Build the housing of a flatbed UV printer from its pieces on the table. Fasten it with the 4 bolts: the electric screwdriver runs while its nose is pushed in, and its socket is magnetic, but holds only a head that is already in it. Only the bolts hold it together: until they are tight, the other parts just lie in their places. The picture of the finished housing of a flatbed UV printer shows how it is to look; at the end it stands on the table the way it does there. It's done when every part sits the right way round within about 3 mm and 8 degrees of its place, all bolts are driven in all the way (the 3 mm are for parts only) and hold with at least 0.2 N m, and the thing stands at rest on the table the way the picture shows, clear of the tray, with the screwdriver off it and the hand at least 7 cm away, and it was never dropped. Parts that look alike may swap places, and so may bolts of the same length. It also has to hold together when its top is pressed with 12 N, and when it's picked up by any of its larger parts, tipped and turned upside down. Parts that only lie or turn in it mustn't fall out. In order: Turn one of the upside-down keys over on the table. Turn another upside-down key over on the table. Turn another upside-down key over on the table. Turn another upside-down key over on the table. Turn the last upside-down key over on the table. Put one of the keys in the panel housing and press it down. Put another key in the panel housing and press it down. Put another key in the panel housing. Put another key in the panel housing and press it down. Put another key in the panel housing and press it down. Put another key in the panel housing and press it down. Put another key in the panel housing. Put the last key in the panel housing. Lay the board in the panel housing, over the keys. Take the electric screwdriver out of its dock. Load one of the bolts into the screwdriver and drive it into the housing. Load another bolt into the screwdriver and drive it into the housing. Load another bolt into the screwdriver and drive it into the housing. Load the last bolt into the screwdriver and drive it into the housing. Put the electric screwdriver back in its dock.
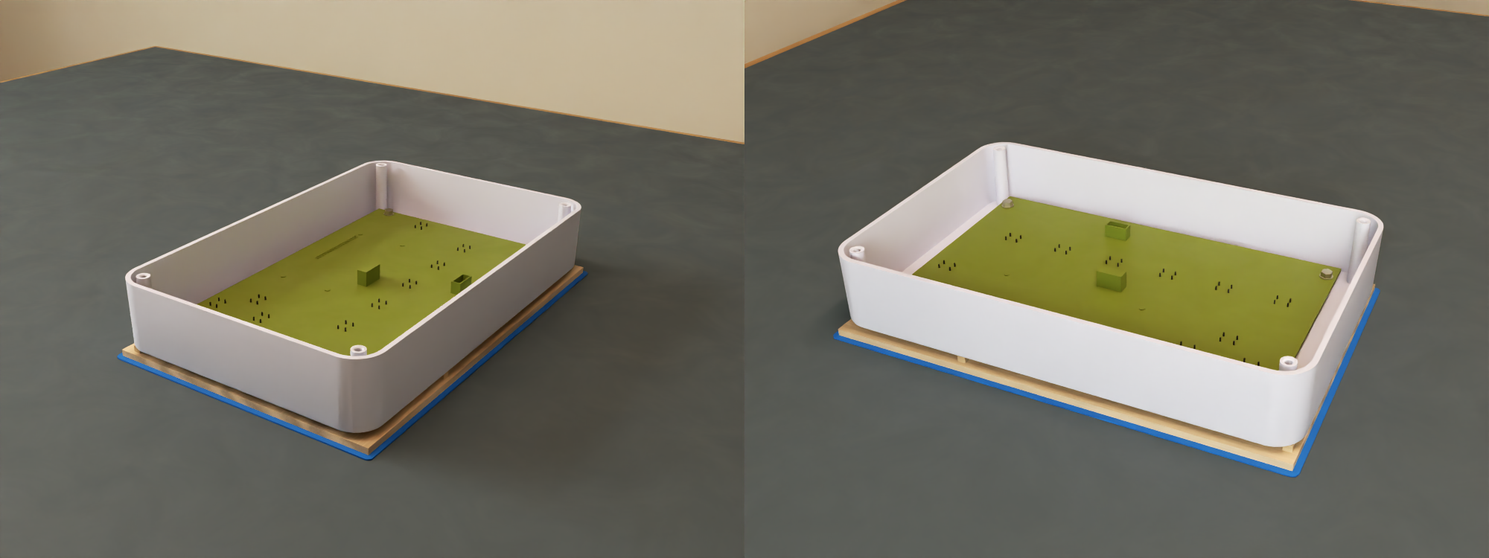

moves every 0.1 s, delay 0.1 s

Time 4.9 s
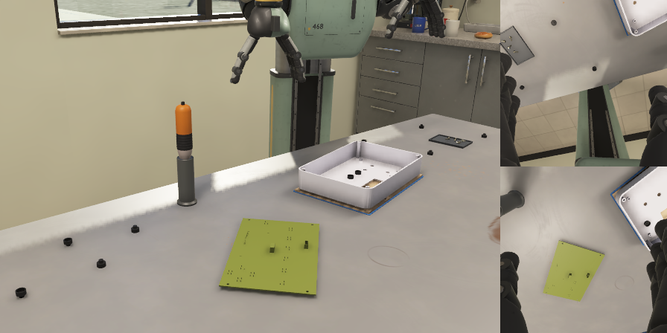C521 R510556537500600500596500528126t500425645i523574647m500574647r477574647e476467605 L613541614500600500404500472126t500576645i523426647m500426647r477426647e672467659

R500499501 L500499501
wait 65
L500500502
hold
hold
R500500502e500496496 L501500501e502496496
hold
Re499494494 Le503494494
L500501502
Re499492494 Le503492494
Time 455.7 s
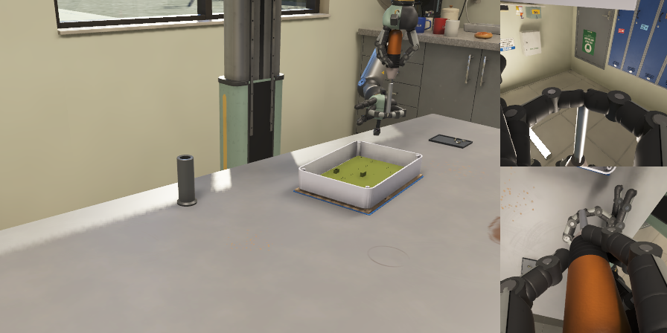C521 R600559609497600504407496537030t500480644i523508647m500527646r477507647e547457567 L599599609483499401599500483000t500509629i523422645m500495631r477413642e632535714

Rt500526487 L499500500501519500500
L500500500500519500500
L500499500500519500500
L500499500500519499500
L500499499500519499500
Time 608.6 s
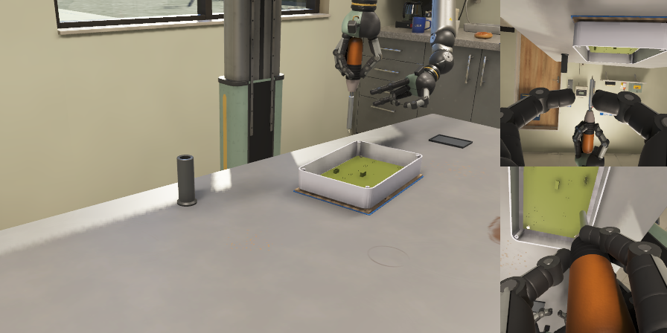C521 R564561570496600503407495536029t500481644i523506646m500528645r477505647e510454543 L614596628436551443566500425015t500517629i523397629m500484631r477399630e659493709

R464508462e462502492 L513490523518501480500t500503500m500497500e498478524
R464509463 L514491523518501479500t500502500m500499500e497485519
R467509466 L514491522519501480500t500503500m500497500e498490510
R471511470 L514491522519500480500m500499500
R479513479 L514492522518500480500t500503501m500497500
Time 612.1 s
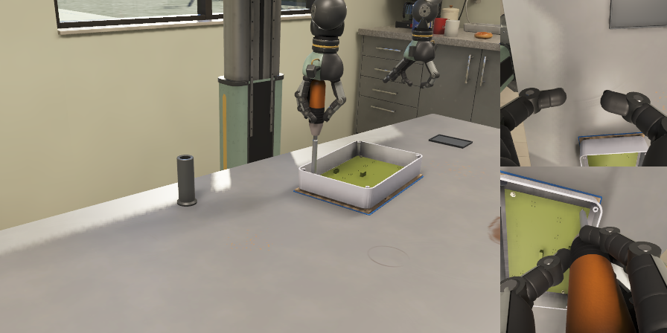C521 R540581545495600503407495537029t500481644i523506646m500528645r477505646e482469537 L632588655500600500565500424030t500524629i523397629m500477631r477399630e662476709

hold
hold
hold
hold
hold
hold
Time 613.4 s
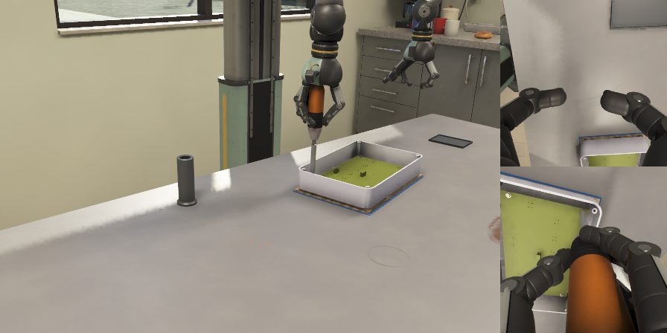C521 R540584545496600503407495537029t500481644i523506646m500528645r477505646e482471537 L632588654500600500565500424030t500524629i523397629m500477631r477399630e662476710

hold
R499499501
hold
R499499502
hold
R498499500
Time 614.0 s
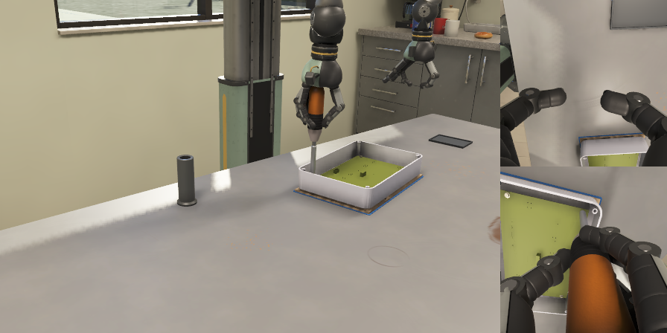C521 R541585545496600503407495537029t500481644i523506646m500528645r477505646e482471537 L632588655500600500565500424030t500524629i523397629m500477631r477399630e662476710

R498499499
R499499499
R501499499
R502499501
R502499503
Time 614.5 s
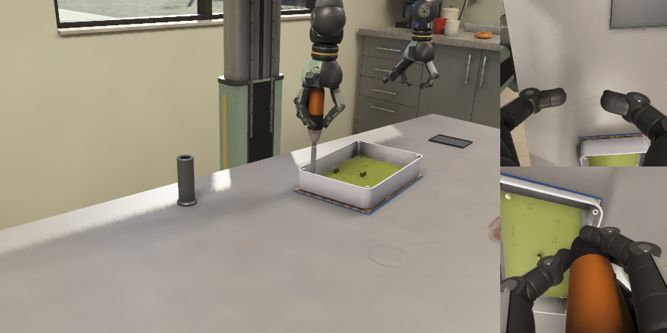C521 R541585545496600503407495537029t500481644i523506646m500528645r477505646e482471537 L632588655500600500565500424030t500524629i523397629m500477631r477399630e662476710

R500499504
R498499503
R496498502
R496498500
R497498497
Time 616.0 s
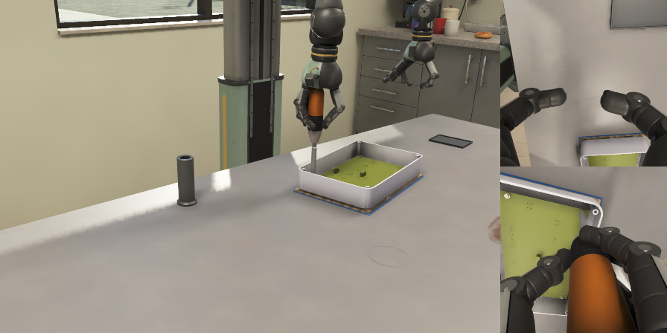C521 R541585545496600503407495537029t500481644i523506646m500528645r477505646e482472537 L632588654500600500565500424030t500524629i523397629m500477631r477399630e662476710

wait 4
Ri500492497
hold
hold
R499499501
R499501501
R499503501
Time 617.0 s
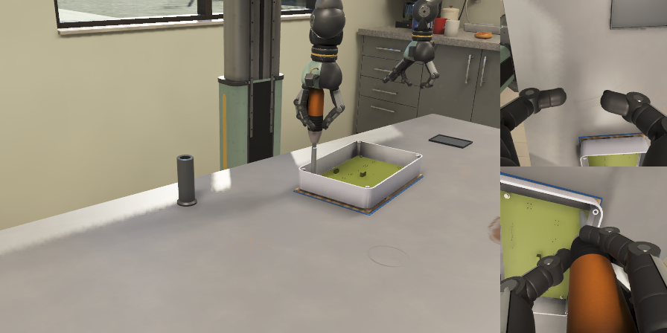C521 R541586545496600503407495537029t500481644i523506646m500528645r477505646e482472537 L632588654500600500565500424030t500524629i523397629m500477631r477399630e662476710

R500504501
R499504501i500492496
R499505501m500478493
R499505501
hold
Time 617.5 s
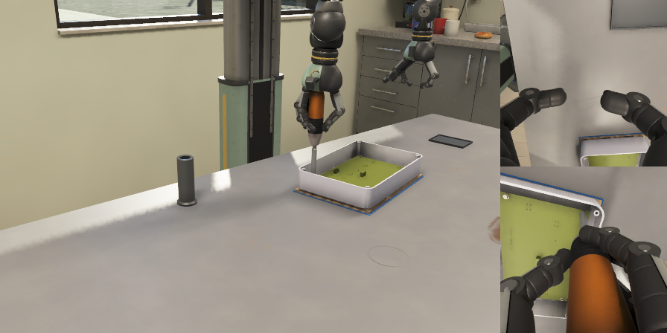C521 R541587545496600503407495537029t500481644i523506646m500528645r477505646e483473537 L632588655500600500565500424030t500524629i523397629m500477631r477399630e662476710

R498504501r500493497
R498504501 L499499500
R498505501
hold
R498505501
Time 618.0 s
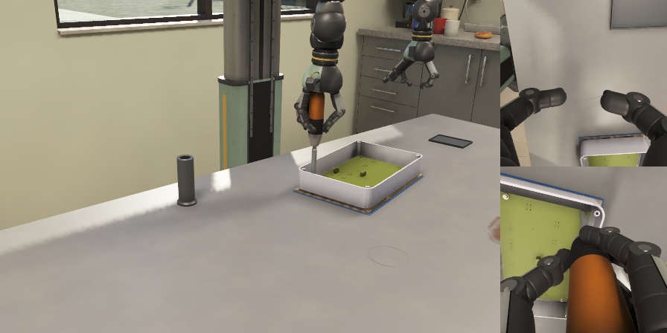C521 R541588545496600503407495536029t500481644i523506646m500528645r477505646e484473537 L632588655500600500565500424030t500524629i523397629m500477631r477399630e662476709

R498506501
hold
R497506501
hold
R497506501
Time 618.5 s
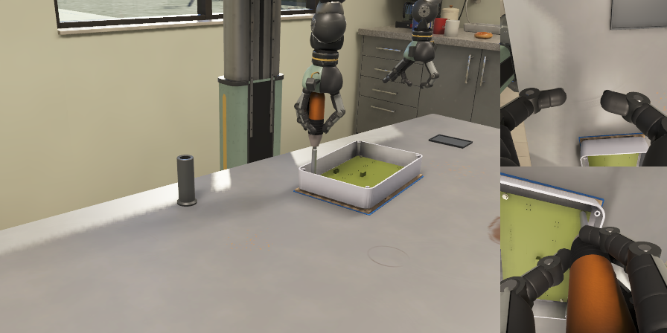C521 R541588545496600503407495536029t500481643i523506646m500528645r477505646e484474537 L632588655500600500565500424030t500524629i523397629m500477631r477399630e662476709

hold
hold
hold
hold
hold
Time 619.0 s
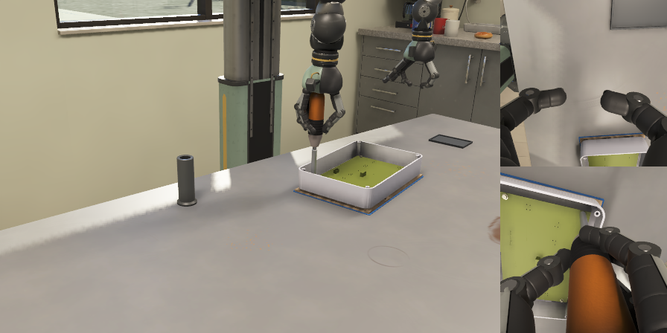C521 R541588545496600503407495536029t500481643i523506646m500528645r477505646e484474537 L632588655500600500565500424030t500524629i523397629m500477631r477399630e662476709

hold
R498505501
hold
hold
hold
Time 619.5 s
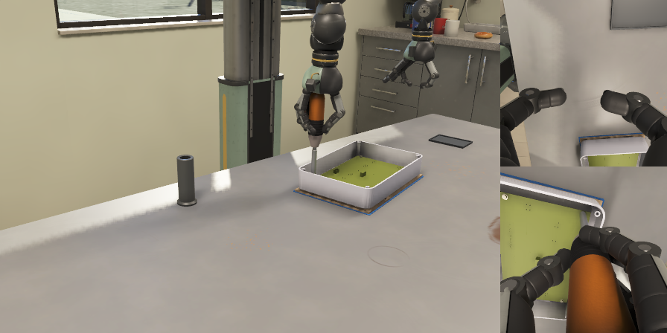C521 R541588545496600503407495536029t500481643i523506646m500528645r477505646e484474537 L632588655500600500565500424030t500524629i523397629m500477631r477399630e662476709

hold
hold
hold
hold
R498504501500500500500i500493497r500491496
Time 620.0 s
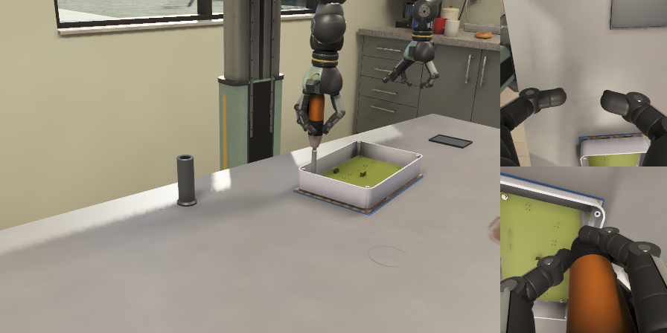C521 R541589545496600503407495536029t500481644i523505646m500528645r477506646e484474537 L632588655500600500565500424030t500524629i523397629m500477631r477399630e662476710

Ri500494498
Ri500492497r500492497
hold
hold
hold
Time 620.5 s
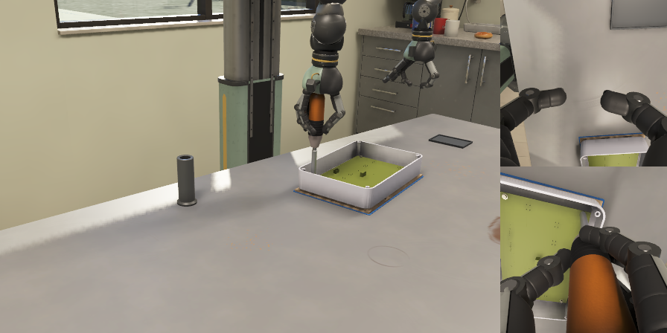C521 R541589545496600502407495536029t500481643i523506646m500528645r477505646e484474537 L632588655500600500565500424030t500524629i523397629m500477631r477399630e662476710

hold
hold
hold
hold
hold
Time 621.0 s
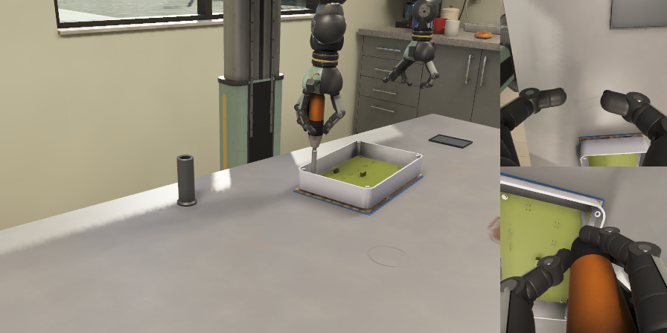C521 R541589545496600502407495536029t500481643i523506646m500528645r477505646e484474537 L632588655500600500565500424030t500524629i523397629m500477631r477399630e662476710

hold
hold
hold
hold
hold
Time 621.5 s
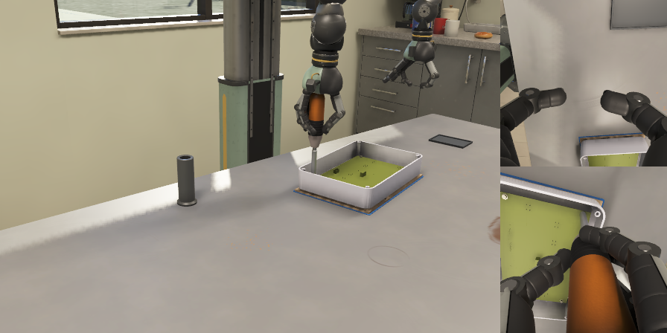C521 R541589545496600502407495536029t500481643i523506646m500528645r477505646e484474537 L632588655500600500565500424030t500524629i523397629m500477631r477399630e662476710

hold
hold
hold
hold
hold
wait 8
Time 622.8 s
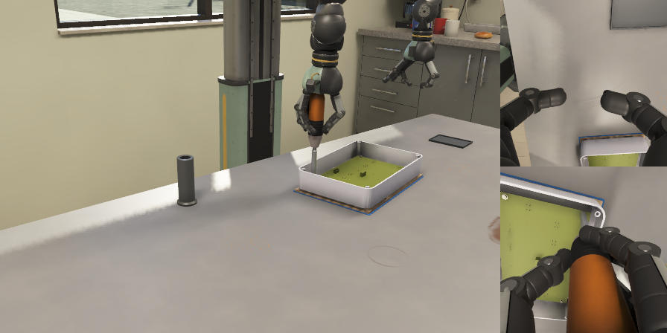C521 R541589545496600502407495536029t500481643i523506646m500528645r477505646e484474537 L632588655500600500565500424030t500524629i523397629m500477631r477399630e662476710

hold
hold
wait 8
R497501501
R497497501
R498495501
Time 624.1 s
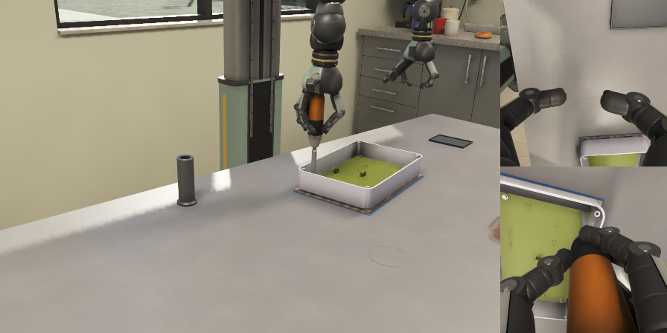C521 R541588545496600502407495536029t500481644i523506646m500528645r477505646e484474537 L632588655500600500565500424030t500524629i523397629m500477631r477399630e662476710

R498495501
R499493501
R499488502
R499479502
R499470501
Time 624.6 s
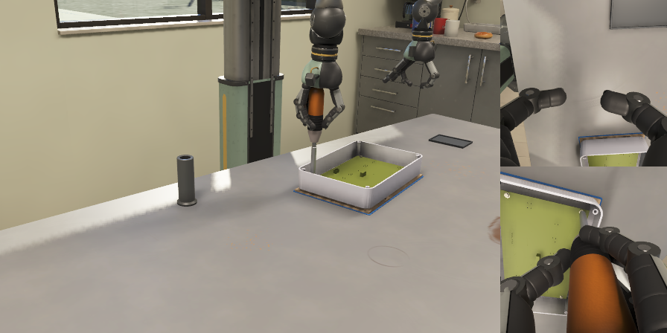C521 R540584545496600503407495536029t500481644i523506646m500528645r477505646e482472537 L632587654500600500565500424030t500524629i523397629m500477631r477399630e662476710

R502464506r500492496e498479501
R506462513
R513469526
R518478538
R521483543
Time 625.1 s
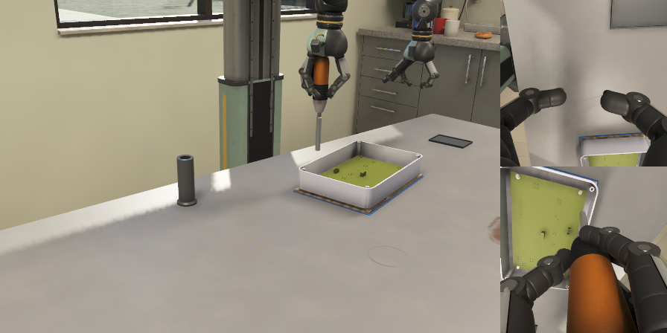C521 R546566556496600503407495536029t500481644i523506646m500528645r477505646e485462538 L632588654500600500565500424030t500524629i523397629m500477631r477399630e662476709

R522485543e535492504
R522486543
R522486544e540491508
R521486544e543482513
R520486544501500501500e542481516
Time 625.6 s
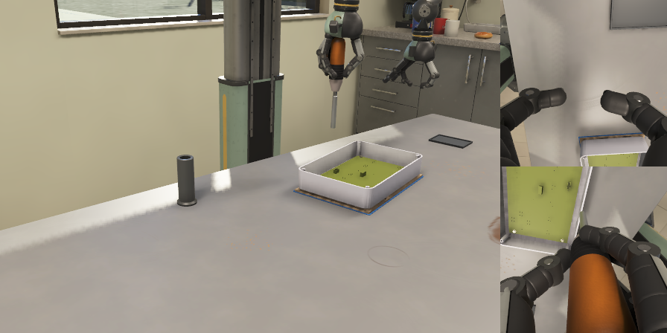C521 R557560577496600502407495536029t500481644i523506646m500528645r477505646e501458540 L632587654500600500565500424030t500524629i523397629m500477631r477399630e662476709

R519486542
R518486538
R513489529
R507493519
R502496509
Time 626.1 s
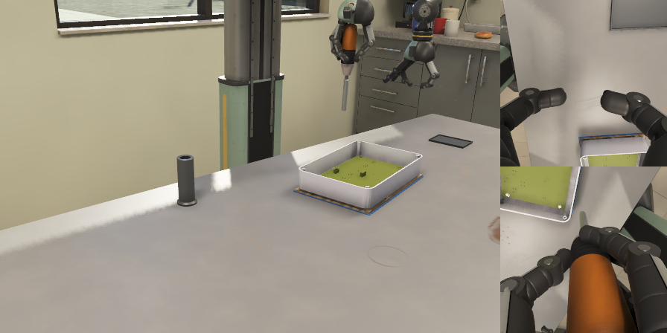C521 R567554596494600503407494536029t500481644i523506646m500528645r477505646e521452548 L632588655500600500565500424030t500524629i523397629m500477631r477399630e662476710

hold
hold
hold
hold
hold
B500499500
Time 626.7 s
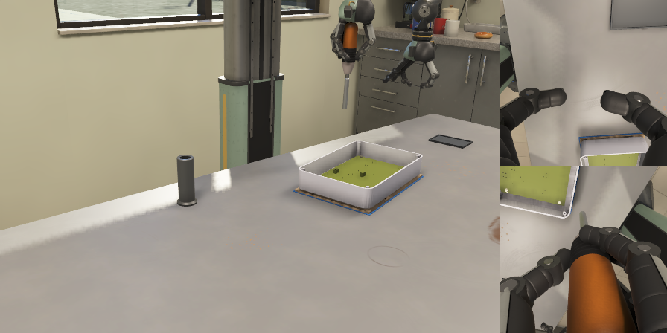C521 R568554598495600503407494536029t500481644i523506646m500528645r477505646e522452549 L632588655500600500565500424030t500524629i523397629m500477631r477399630e662476710

B500495500
B499487500
B498478500
B497469500
R495498499500500499500 B497462500
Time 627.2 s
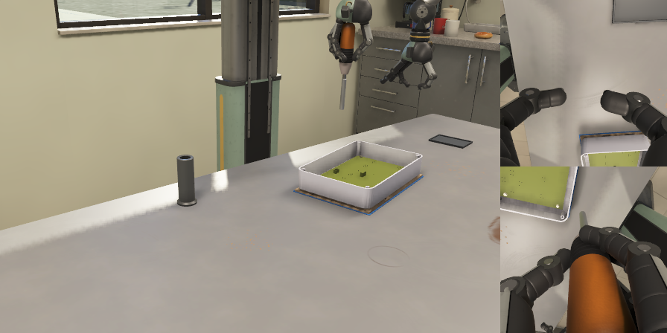C521 R564554595494600503407493536029t500481644i523506646m500528645r477505646e518452546 L628588652500600500565500424030t500524629i523397629m500477631r477399630e658476706

B496455500
B496448500
B496443500
B495439500
B494435500
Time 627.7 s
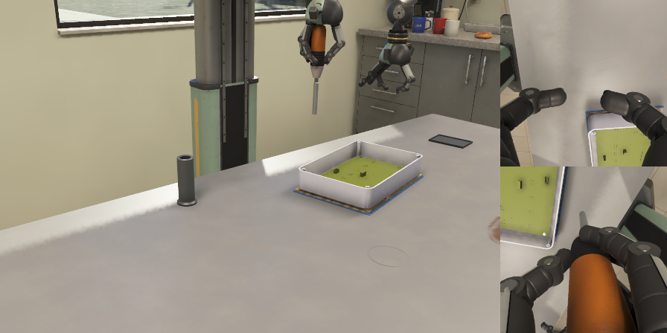C521 R542553581495600503407494536029t500481644i523506646m500528645r477505646e496452532 L606588637500600500565500424030t500524629i523397629m500477631r477399630e637476692

B494433500
B495431500
B495431500
B494430500
B494433500
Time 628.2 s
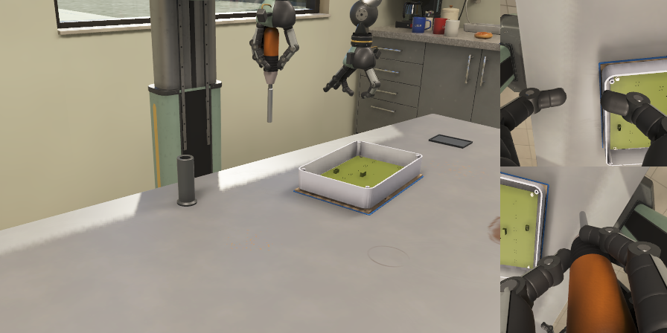C521 R508554558495600503407494536029t500481644i523506646m500528645r477505646e459452507 L572588614500600500565500424030t500524629i523397629m500477631r477399630e599476667

Rm500477492 B495436500
B495438500
B495442500
B496448500
B496455500
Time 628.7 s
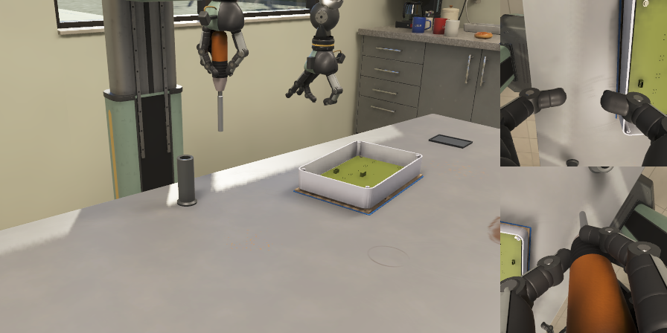C521 R479554539495600503407494536029t500481644i523506646m500528645r477505646e432452489 L544588595500600500565500424030t500524629i523397629m500477631r477399630e572476649

B497462500
L501500502500500500500 B498469500
B498476500
B498484500
hold
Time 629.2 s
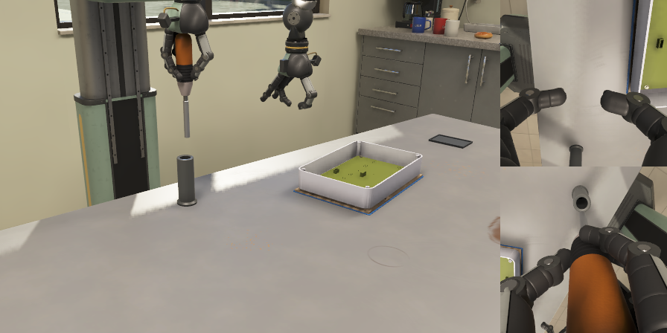C521 R464554528495600503407494536029t500481644i523506646m500528645r477505646e419452480 L529588585500600500565500424030t500524629i523397629m500477631r477399630e559476640

hold
R502498502
hold
hold
hold
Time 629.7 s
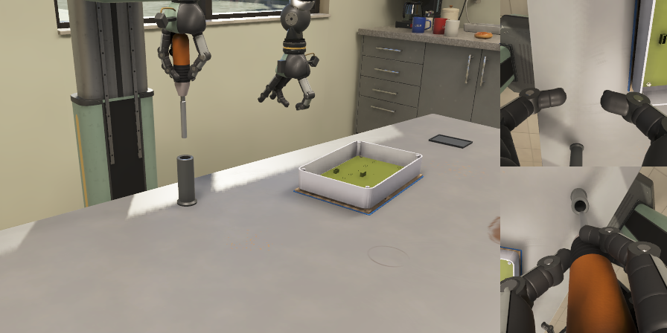C521 R465554529495600503407494536029t500481644i523506646m500528645r477505646e419452480 L529588585500600500565500424030t500524629i523397629m500477631r477399630e559476640

hold
hold
hold
hold
hold
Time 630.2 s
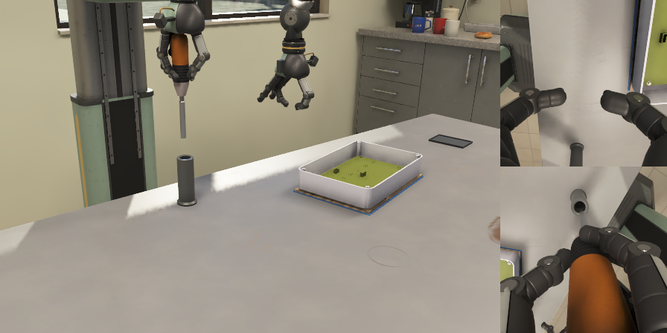C521 R464554528495600503407494536029t500481644i523506646m500528645r477505646e419452480 L528588585500600500565500424030t500524629i523397629m500477631r477399630e558476640

hold
hold
hold
hold
hold
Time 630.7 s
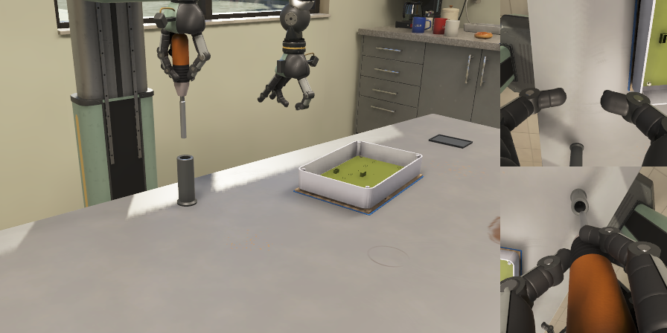C521 R464554528495600503407494536029t500481644i523505646m500528645r477505646e419452480 L528588585500600500565500424030t500524629i523397629m500477631r477399630e558476640

hold
Rr500493497
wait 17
Ri500491496
hold
hold
hold
hold
hold
hold
hold
hold
hold
hold
hold
R499501500
R499509500
R500517500
R501521499
R500522499499500501500
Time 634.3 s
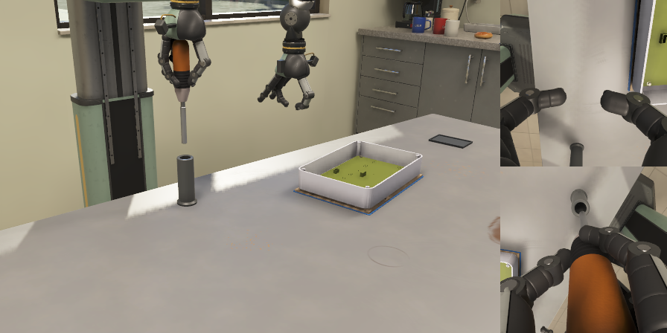C521 R465559528495600503407494536029t500481644i523505646m500528645r477505646e421457480 L528588585500600500565500424030t500524629i523397629m500477631r477399630e558476640

R499521500
R498520501t500523490
R498519501
R498520500
R498522500
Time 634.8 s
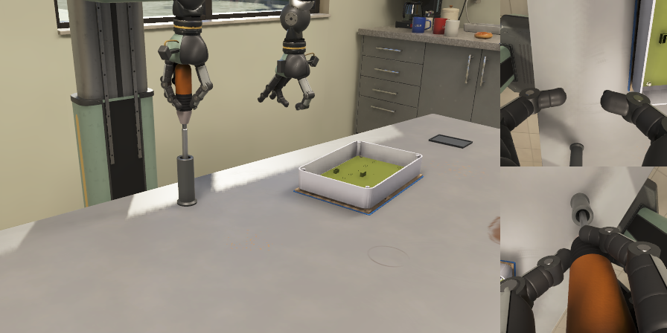C521 R465572528494600502407493536029t500481644i523505646m500528645r477505646e424466480 L528588585500600500565500424030t500524629i523397629m500477631r477399630e558476640

R498525500
R499528500e505518502
R499527501
R498519501
R498512500
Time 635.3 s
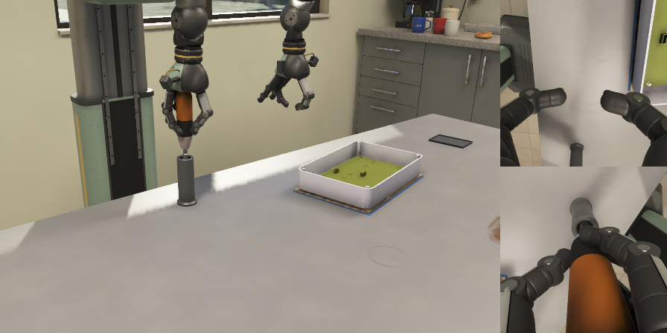C521 R465585528494600502407493536029t500481644i523505646m500528645r477505646e426474481 L528588585500600500565500424030t500524629i523397629m500477631r477399630e558477640

R499507500
R500502500
R500500501
R499500502
R498500502
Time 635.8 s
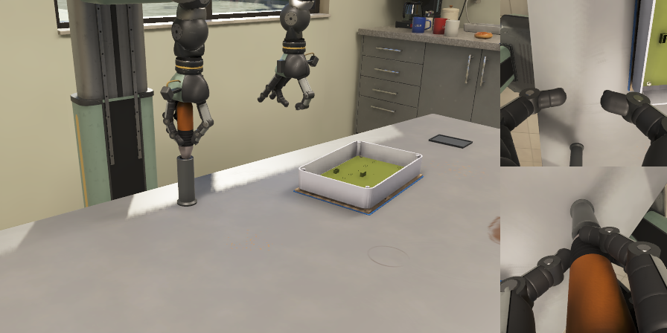C521 R465590528494600502407493536029t500481644i523505646m500528645r477505646e427478482 L528588585500600500565500424030t500524629i523397629m500477631r477399630e558477640

R497499501
R496499500
R497499498
R499499497
R500500498
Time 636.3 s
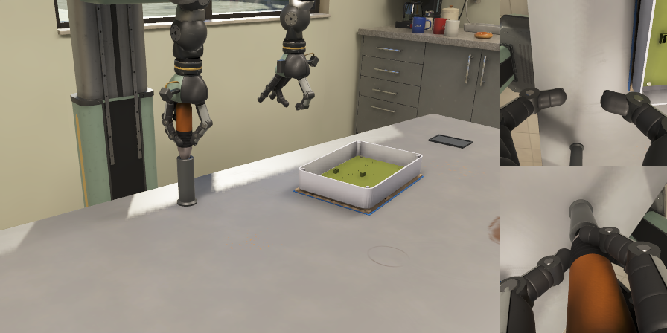C521 R465590528494600502407494536029t500481644i523505646m500528645r477505646e427478482 L528588585500600500565500424030t500524629i523397629m500477631r477399630e558477640

R500500501
R500501502
R499501501
R498501501
hold
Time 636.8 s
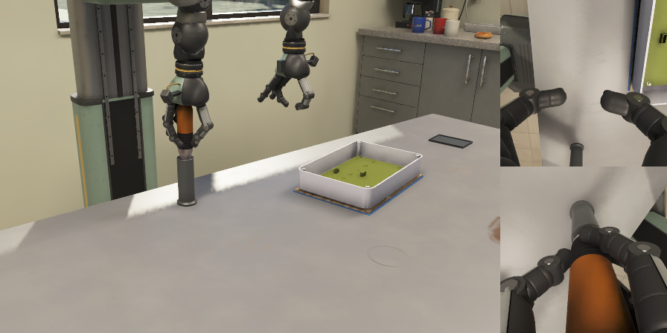C521 R465591528494600502407493536029t500482644i523505646m500528645r477505646e427479482 L528588585500600500565500424030t500524629i523397629m500477631r477399630e558477640

R499499500
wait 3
R499500500t500521491i500492496m500480494
Rt500510497i500496499m500490498r500497499
R499499501t500499500i500501500m500500501r500501500
Rm500501500
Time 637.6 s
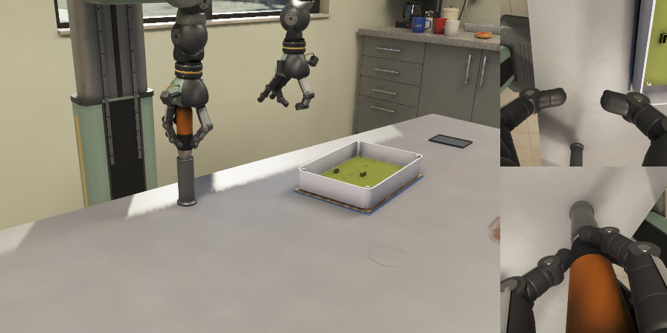C521 R465592528494600502407493536031t500481644i523506647m500529646r477506647e427479482 L528588585500600500565500424030t500524629i523397629m500477631r477399630e558477640

hold
Rt500499500i500501500r500501500
Rt500498500i500502500m500501500r500502500
Rt500494500i500508500m500505500r500508500
Rt500489500i500517499m500510500r500516499
Rt500487500i500520499m500515500r500525498
Rt500487501i500528500m500518500r500534499
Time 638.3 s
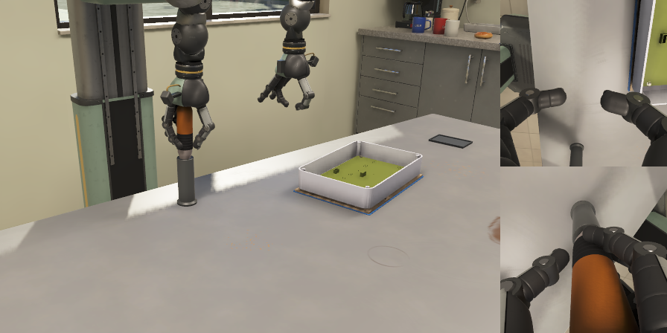C521 R466592527495600502407494536047t500473644i523511645m500538646r477511645e427479482 L528588585500600500565500424030t500524629i523397629m500477631r477399630e558477640

R495498502501500500500t500488500i500536499m500519499r500534499
Rt500492501i500531499m500511500r500522500
Rt500497500i500508500m500499500r500503501
Ri500495502m500493501r500494502
Ri500491502m500492501
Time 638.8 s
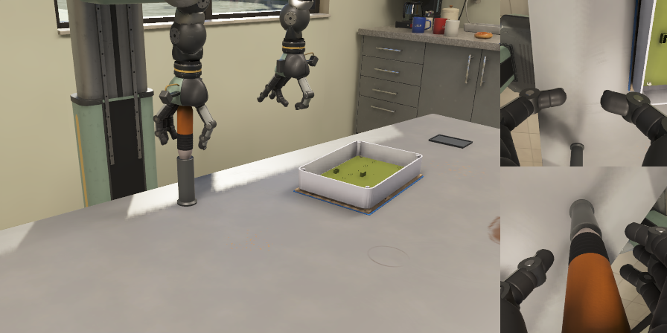C521 R465592528495600503407494536077t500461645i523547644m500556646r477544645e426479481 L528587585500600500565500424030t500524629i523397629m500477631r477399630e558477640

Ri500494502m500494501
Rm500496500
Ri500498500m500496500
Rm500497500
Rm500497500
Rm500497500
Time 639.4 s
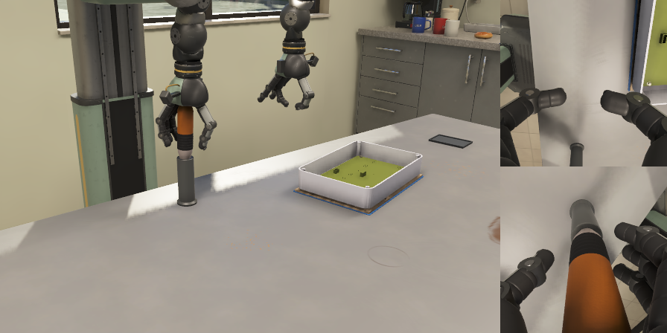C521 R465592528495600503407494536066t500461645i523537646m500545647r477537646e427479481 L528588585500600500565500424030t500524629i523397629m500477631r477399630e558477640

Ri500501500m500499500
R499493500m500497500
R498483500t500499500i500502500m500495500r500501500
R498474500
R499468501t500498500e498476499
R499465500t500498500i500501500m500499500r500502500
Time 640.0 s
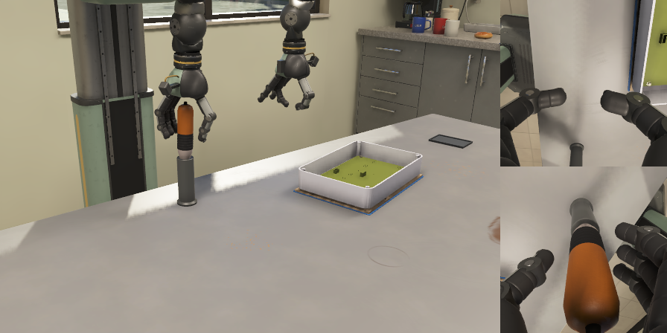C521 R465585528495600503407494536061t500461645i523538646m500540647r477538646e425475481 L528588585500600500565500424030t500524629i523397629m500477631r477399630e558477640

R499464499t500499500r500501500
R498466500t500498500i500502500m500501500r500502500
R499466500t500499500i500501500r500501500
R498472500t500498500i500502500m500502500r500502500
R498478501
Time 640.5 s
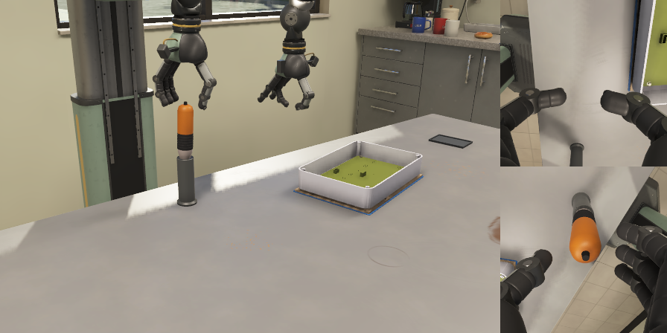C521 R465567528495600503407494536063t500459645i523540646m500539647r477539646e422461480 L528588585500600500565500424030t500524629i523397629m500477631r477399630e559476639

R499487501
hold
hold
hold
R498499500
